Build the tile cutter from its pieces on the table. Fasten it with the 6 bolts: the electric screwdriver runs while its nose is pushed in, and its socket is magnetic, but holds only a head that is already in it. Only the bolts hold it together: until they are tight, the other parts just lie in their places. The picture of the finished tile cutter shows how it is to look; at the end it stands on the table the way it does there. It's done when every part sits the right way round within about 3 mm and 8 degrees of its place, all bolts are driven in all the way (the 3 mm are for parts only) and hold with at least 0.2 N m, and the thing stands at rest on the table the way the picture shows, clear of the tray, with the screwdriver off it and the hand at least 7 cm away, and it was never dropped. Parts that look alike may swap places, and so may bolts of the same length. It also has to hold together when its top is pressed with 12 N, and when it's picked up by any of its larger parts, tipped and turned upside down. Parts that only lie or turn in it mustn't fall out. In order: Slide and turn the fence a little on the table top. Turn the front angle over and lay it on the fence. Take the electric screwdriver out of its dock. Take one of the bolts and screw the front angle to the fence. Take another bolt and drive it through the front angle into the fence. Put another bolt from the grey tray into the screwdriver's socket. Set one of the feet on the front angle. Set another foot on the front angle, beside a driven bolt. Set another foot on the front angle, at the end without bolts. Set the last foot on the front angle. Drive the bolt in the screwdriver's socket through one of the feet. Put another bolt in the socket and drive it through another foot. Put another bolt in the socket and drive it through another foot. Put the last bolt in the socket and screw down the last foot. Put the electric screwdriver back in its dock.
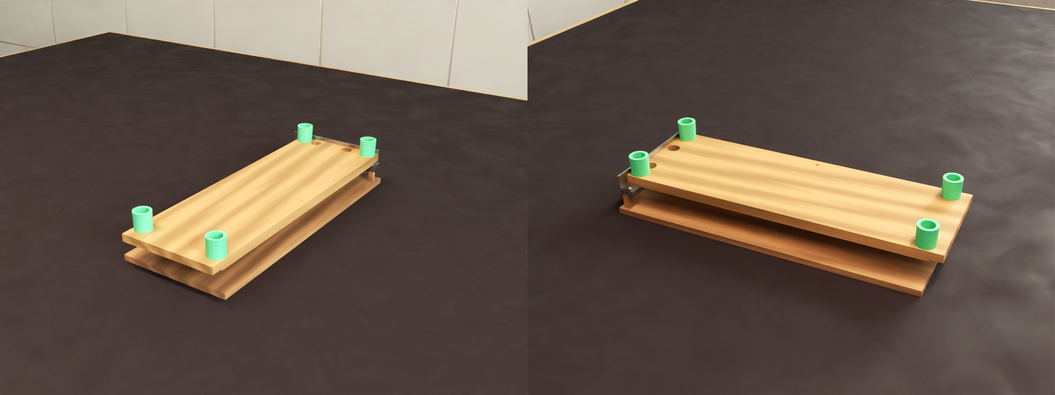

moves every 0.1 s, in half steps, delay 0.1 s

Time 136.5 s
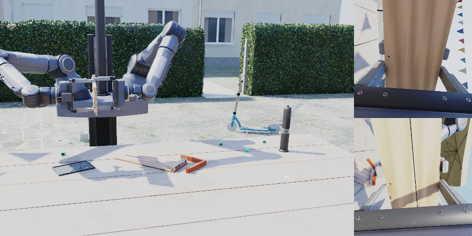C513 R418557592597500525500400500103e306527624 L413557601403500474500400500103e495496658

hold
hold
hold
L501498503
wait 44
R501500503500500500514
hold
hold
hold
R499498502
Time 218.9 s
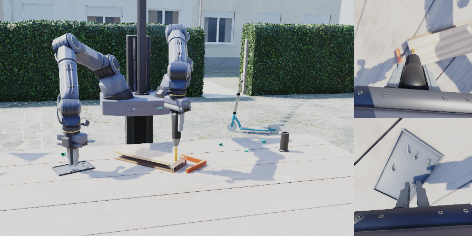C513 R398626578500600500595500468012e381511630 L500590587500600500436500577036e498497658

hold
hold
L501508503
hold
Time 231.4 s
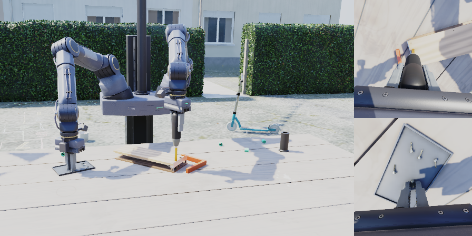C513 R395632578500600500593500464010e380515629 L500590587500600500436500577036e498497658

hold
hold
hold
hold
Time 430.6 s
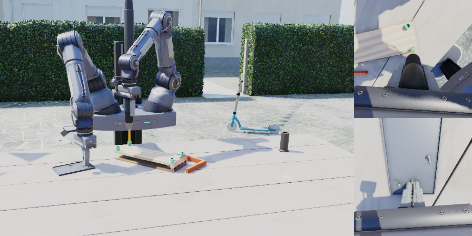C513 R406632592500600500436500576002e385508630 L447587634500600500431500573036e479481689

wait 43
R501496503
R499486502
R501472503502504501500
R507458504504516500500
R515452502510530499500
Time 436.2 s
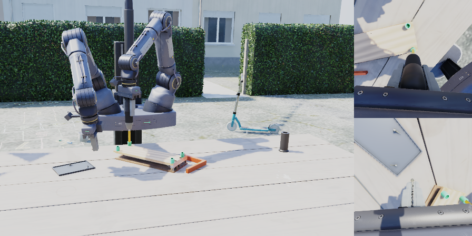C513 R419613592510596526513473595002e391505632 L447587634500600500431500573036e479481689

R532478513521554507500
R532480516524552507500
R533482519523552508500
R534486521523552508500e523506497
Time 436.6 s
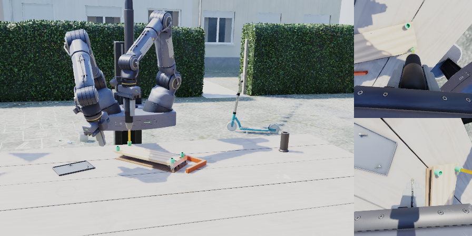C513 R426609595517592536550460577002e394506631 L447587634500600500431500573036e479481689

R535490524525550509500
R535492524526548510500
R534494526526548510500
R534498529527548513500
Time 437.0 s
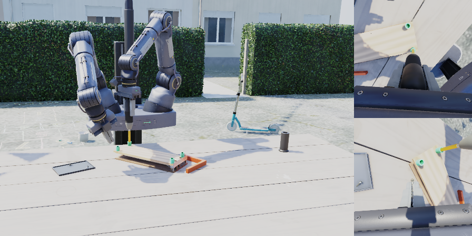C513 R434607600527585546577452543002e398508630 L447587634500600500431500573036e479481689

R533500530529548514500
R534502533530546512500
R531504536530544512500
R529506539531544515500
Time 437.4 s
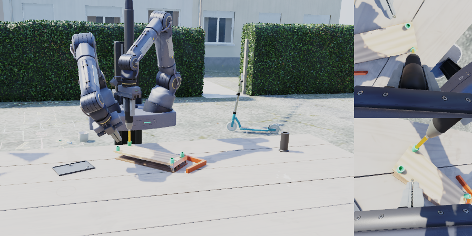C513 R441608607537576553589455502002e401509629 L447587634500600500431500573036e479481689

R529510542532544516500
R532512541533544514500
R533514539533542514500
R534514542535540515500
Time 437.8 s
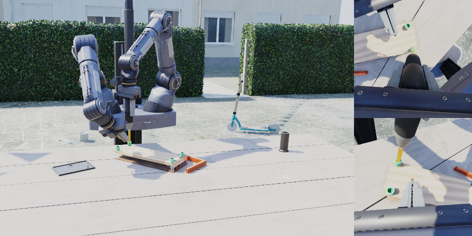C513 R448611615548566558588470462002e403512628 L447587634500600500431500573036e479481689

R531514543535538515500
R527516538535536515500
R523518533534534512500
R517522523526526510500
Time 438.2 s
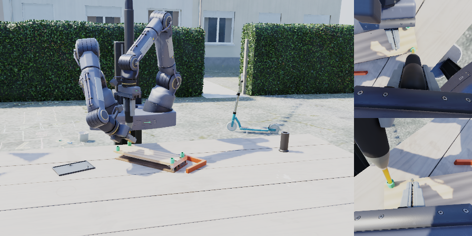C513 R455615623558555560575494434002e405515626 L447587634500600500431500573036e479481689

R509530512515514506500
R504530505e513528489
R502522501
R500512500
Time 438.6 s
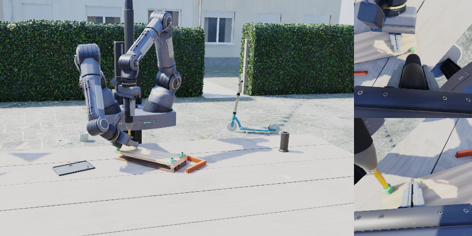C513 R456621624560553560571500429002e407521624 L447587634500600500431500573036e479482689

hold
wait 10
L501504503
L501494503
L502480501
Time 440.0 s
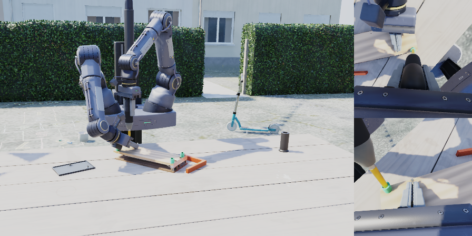C513 R456621624560552560571500429002e406521624 L447586634500600500431500573036e479481689

L502462501
R499498502 L503440502
R499490502 L503432504
R500476504500500500500 L504426497
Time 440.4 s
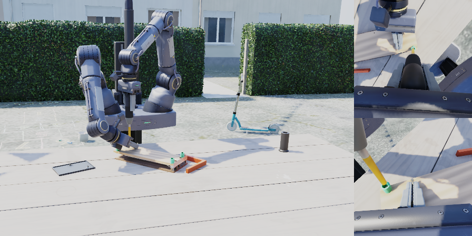C513 R456621624560553560571500429002e406520624 L447577634500600500431500573036e482479694

R500464504505500496500 L514426487
R500462504510500490500 L525432475
R499466502516500484500 L534452464
R500470500521500480500 L533470461
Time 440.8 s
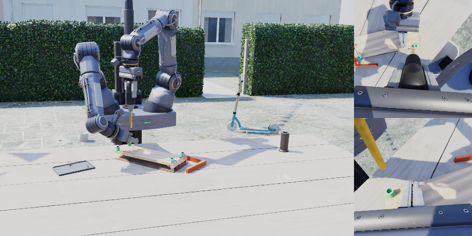C513 R456614625563546563571500429002e403519624 L451562630499600500431500573036e486478695

R500476500523500479500 L525484473
R498478499521500480500 L515488486
R498480499520500481500 L507492495
R498482499515500486500 L502496501
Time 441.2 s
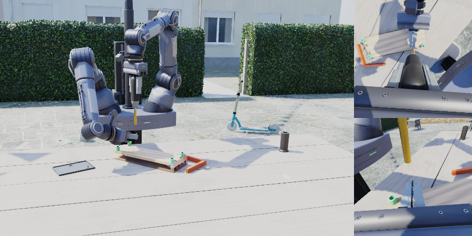C513 R455608624568526568571500429002e398527620 L455559624500600500431500573036e487479693

R499488502510500490500
R499492502506500494500
hold
R501498503
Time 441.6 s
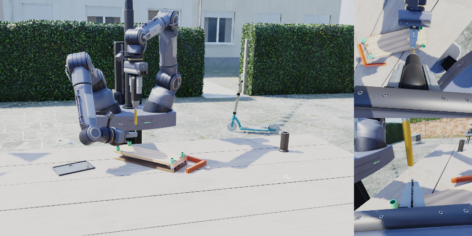C513 R455606624570516570571500429002e397529619 L455559624500600500431500573036e487479693

hold
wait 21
L501504503
L501514503
L503522502
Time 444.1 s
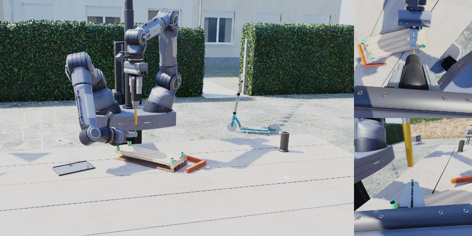C513 R455606624570516570571500429002e397529619 L455561624500600500431500573036e487479692

L503526502
L502520501
L500512500
L499504502
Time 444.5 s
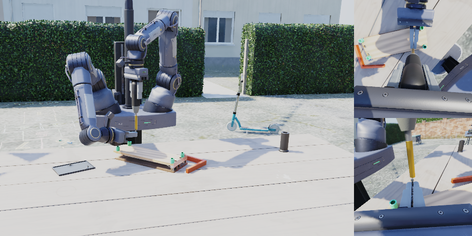C513 R455606624570516570571500429002e397529619 L456566624500600500431500573036e486480691

L499500502
R501496503 L499498502500486500500
L499500502500470500500
L501500503498464499500
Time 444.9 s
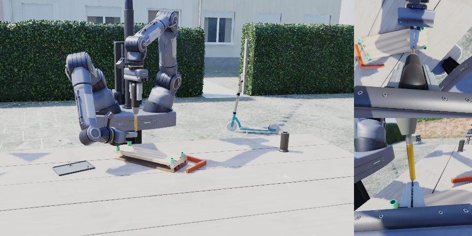C513 R455606624570516570571500429002e397529619 L455566623500600500426500567036e485480691

R501496503501500498500 L500500504498462499500e484496505
L499500506500462500500
L497500505500462500500
L498500503500462500500
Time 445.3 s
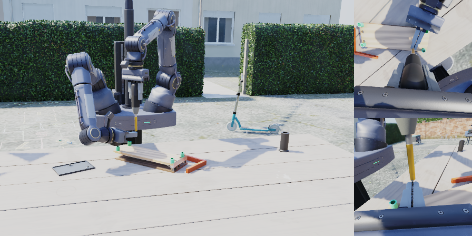C513 R455606624570516570571500429002e397529619 L455566624500600500410500543036e482479692

L499500502499462502500
L499500502499462502500
L502500501500464500500
L503500504500464500500
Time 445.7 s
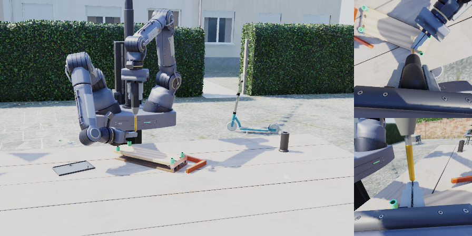C513 R455606624570516570571500429001e397529619 L455567624500600500401500515036e480479693

L503500504500462500500
L500498504500460500500
L498498503500462500500
L498496503500462500500
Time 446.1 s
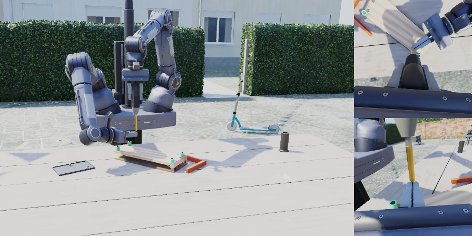C513 R455606624570516570571500429001e397529619 L455567624500600500401500486036e478479694

L499498502500464500500
L499498502500464500500e478504502
L501498503500462500500
L501496503500462500500
